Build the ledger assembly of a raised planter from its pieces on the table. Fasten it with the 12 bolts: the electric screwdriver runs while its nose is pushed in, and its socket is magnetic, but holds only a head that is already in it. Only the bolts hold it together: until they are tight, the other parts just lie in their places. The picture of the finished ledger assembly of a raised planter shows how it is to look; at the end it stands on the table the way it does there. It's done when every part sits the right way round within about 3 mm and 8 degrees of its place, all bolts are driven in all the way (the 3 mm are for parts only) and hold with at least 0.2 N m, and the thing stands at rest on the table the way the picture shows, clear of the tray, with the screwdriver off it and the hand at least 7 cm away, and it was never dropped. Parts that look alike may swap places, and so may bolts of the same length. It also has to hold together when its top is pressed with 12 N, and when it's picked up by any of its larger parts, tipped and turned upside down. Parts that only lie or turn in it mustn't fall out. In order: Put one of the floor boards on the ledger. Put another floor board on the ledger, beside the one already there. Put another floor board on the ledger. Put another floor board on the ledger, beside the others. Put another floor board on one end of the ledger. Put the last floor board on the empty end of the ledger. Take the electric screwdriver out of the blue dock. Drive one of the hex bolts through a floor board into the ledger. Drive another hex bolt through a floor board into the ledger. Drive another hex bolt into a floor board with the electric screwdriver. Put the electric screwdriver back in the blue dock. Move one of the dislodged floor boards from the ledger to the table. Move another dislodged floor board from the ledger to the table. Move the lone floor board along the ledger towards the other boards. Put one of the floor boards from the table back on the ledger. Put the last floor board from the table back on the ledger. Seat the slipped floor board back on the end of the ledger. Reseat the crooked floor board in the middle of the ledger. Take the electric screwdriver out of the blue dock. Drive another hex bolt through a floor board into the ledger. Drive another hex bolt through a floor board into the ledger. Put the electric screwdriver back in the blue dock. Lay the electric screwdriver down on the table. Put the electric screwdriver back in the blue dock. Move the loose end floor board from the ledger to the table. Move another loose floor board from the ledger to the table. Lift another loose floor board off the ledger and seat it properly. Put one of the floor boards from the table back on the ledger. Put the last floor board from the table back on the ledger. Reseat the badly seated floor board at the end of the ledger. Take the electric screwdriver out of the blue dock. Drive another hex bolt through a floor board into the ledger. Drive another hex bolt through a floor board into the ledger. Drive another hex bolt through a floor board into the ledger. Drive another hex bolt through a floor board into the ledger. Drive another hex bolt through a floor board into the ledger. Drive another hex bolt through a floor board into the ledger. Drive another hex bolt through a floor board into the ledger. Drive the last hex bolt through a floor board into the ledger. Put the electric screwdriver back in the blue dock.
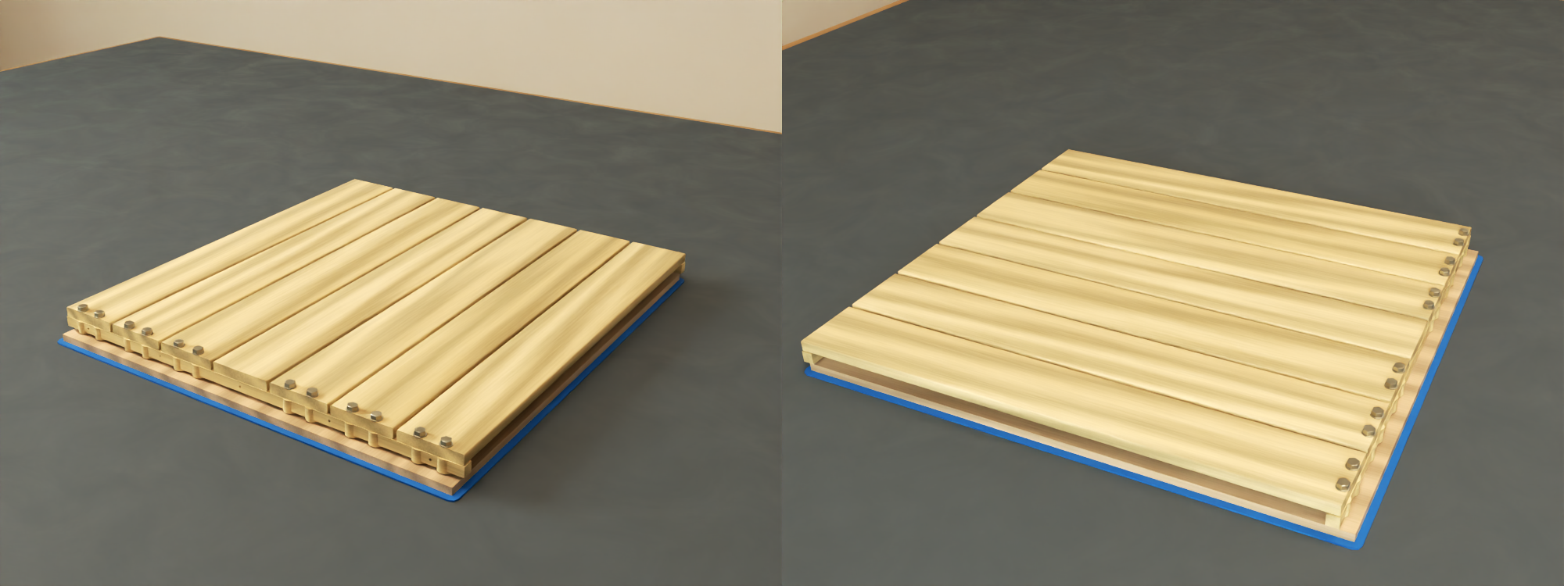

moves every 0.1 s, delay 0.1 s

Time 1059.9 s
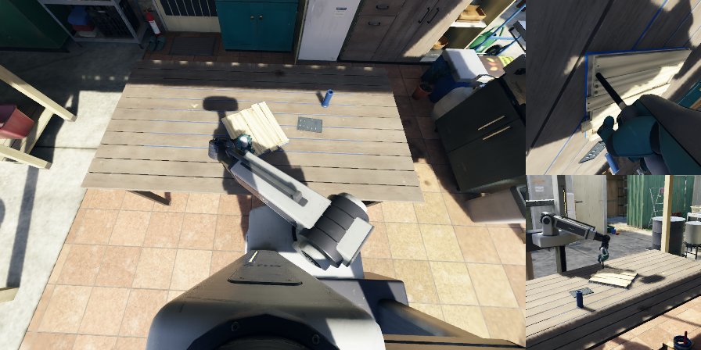C569 R495694360595528511473563573000t537565602i519531573m505529574r492526569l481528564e473652322

R507503509
hold
hold
R507503506
hold
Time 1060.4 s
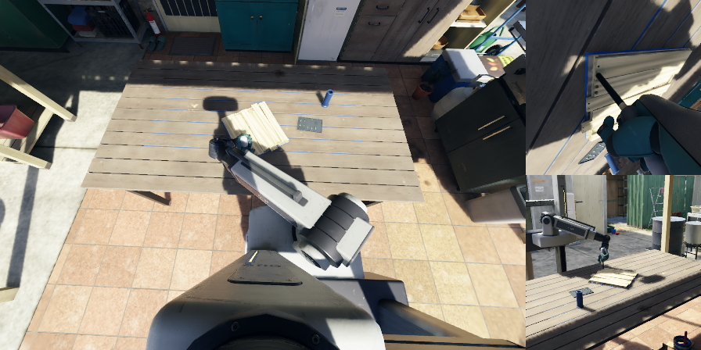C569 R495695360595528511473563573000t537565602i519531573m505529574r492526569l481528564e473652322

R507503507
hold
hold
Ri500499498
hold
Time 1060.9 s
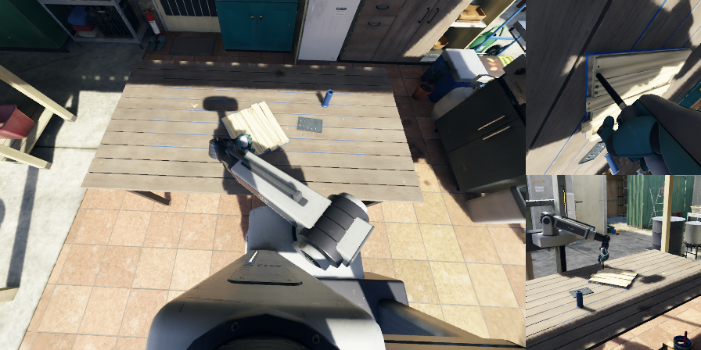C569 R495695360595528511473563573000t537565602i519531573m505529574r492526569l481528564e473652323

hold
hold
hold
hold
hold
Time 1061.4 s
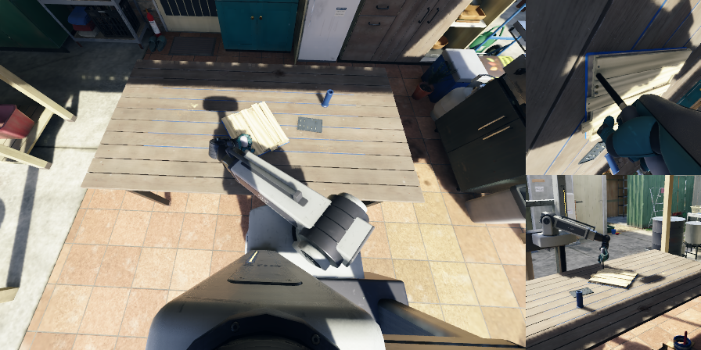C569 R495695360595528511473563573000t537565602i519531573m505529574r492526569l481528564e473652323

hold
hold
hold
hold
hold
